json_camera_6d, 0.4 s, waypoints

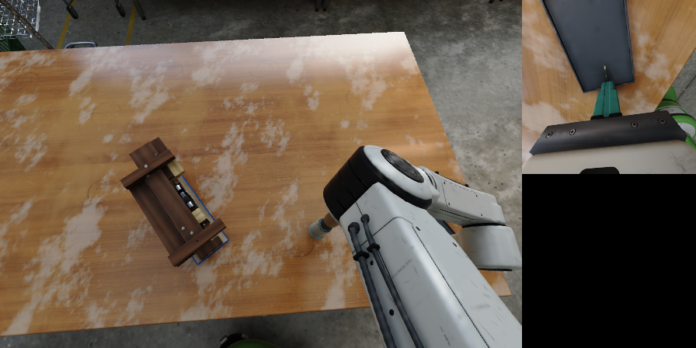R 417 220 648, 0 37 93, 47 82 -33, 0. Base. Head 20 68. Camera 705, 0 -37 -93
{"arm": {"position": [0.417, 0.220, 0.648], "rotation": [0.884, -0.435, 0.170, 0.467, 0.820, -0.331], "gripper": 0.000}, "base": [0.000, 0.000, 0.000], "head": [0.349, 1.188]}

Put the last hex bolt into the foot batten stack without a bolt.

{"arm": {"position": [0.419, 0.219, 0.650], "rotation": [0.884, -0.436, 0.170, 0.468, 0.820, -0.331], "gripper": 0.000}, "base": [0.000, 0.000, 0.000], "head": [0.349, 1.188]}
